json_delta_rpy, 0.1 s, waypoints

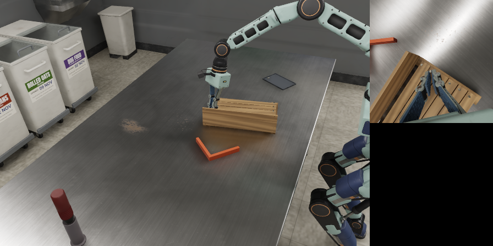R 680 149 49, 9 21 -97, 87 -50 -3, 6. Base. Camera 193 1237 859, 41 -70 -59, -88 -46 -6

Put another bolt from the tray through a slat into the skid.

{"arm": {"position": {"x": 0.0, "y": 0.0, "z": -6.0}, "rotation": {"roll": 1.2, "pitch": 0.4, "yaw": 0.0}, "grip": 0.00}, "base": {"forward": 0.0, "left": -0.5, "turn_left": 0.0}}
